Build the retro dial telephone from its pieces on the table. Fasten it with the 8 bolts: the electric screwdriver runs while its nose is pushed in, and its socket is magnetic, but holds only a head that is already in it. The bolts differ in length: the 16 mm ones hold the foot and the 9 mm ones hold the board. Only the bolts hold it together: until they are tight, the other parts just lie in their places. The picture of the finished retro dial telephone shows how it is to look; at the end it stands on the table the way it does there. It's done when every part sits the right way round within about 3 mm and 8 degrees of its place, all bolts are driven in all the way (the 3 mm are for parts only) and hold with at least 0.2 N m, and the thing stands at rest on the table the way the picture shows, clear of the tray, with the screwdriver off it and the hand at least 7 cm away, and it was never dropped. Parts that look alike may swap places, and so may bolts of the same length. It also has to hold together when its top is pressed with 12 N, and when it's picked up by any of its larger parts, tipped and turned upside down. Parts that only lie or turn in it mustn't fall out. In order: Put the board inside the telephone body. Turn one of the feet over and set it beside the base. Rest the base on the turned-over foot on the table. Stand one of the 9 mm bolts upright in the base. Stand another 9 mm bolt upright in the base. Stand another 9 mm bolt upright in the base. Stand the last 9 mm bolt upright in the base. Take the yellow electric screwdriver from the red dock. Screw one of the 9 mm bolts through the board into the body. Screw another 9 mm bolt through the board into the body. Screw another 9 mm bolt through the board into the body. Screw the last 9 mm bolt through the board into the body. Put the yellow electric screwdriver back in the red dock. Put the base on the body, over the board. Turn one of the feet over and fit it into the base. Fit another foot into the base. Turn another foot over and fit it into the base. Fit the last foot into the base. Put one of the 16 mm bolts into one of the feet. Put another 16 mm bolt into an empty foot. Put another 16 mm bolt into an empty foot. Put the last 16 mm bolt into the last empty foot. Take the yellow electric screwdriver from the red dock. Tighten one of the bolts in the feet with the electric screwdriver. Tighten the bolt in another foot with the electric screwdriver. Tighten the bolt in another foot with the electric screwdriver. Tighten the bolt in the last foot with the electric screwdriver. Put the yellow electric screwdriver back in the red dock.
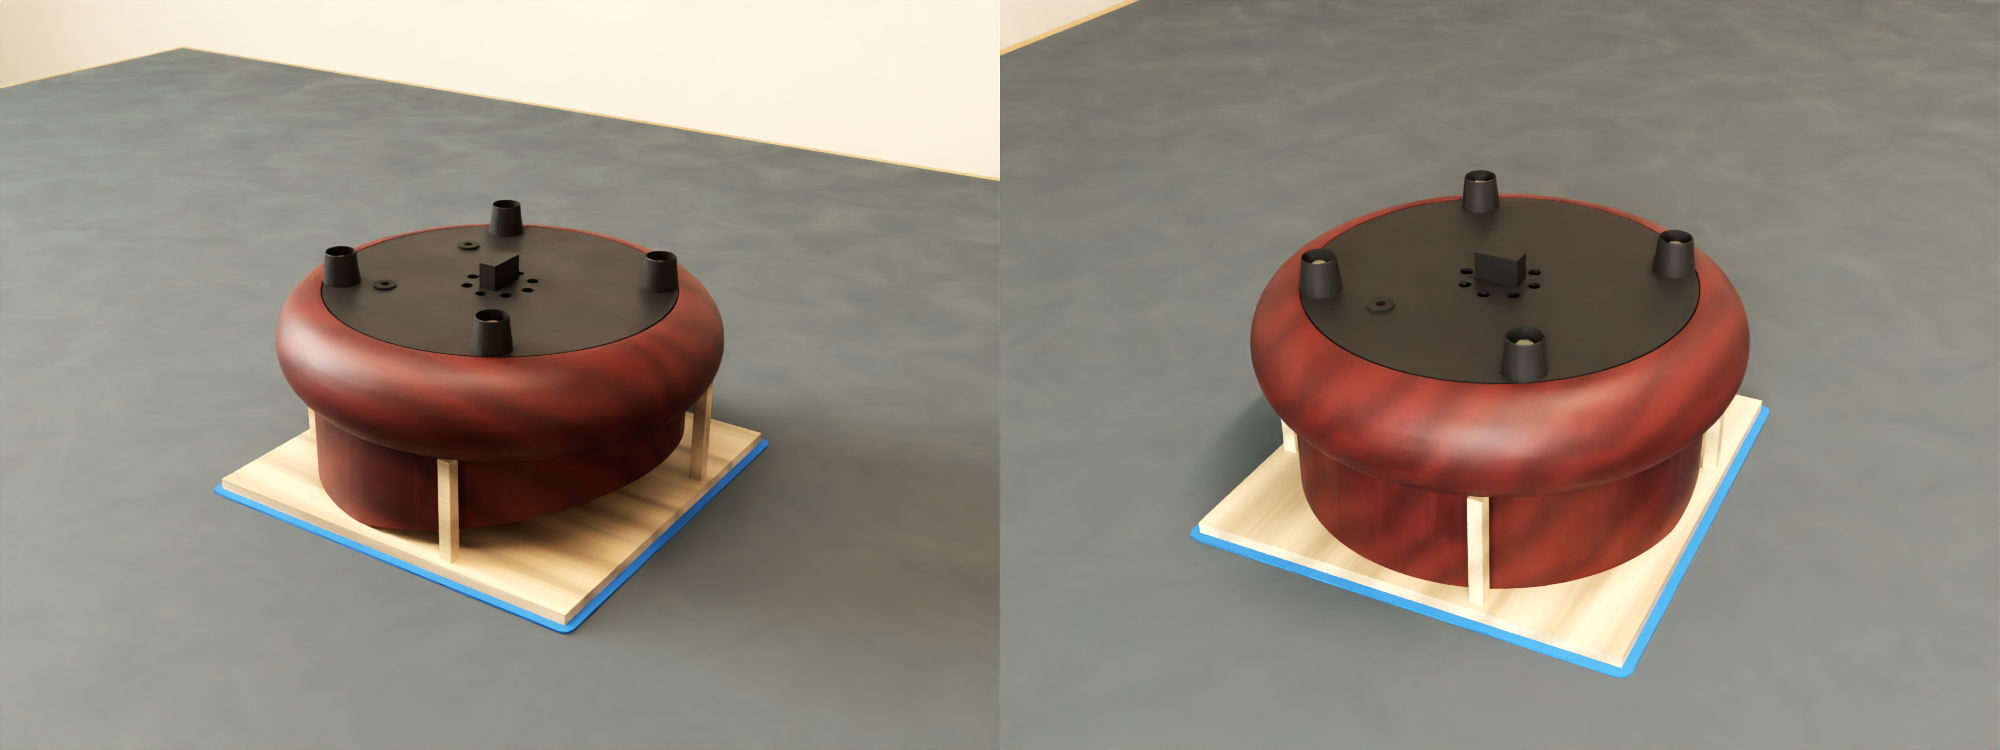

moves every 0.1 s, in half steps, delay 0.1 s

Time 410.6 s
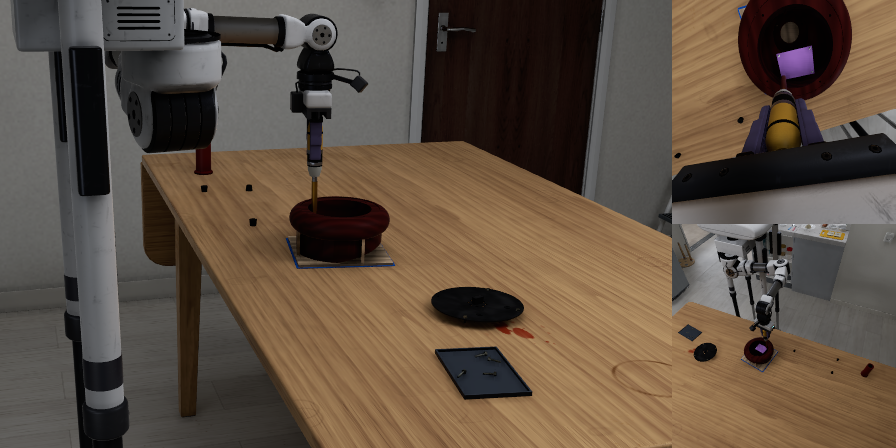C517 R495601688500600500517500401029e413540649

R500508500
hold
hold
R500508500
hold
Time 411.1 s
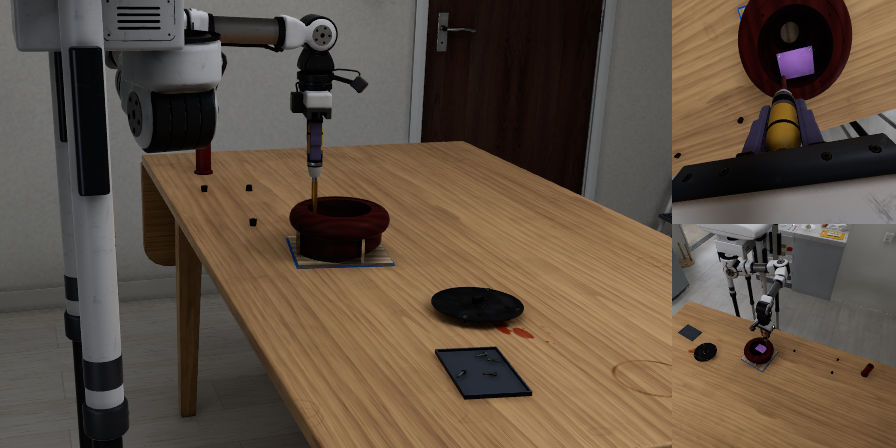C517 R495601688500600500517500401029e413540649

hold
hold
hold
R498508499
hold
